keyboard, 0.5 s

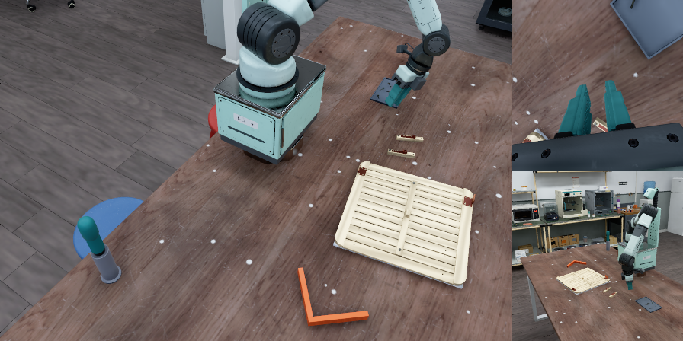R 432 827 1073, -30 95 0, 83 26 50, 22. Camera 903, 0 73 68, 100 0 0

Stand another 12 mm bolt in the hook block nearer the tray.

> d21 f7 w93 i23 q13 j10
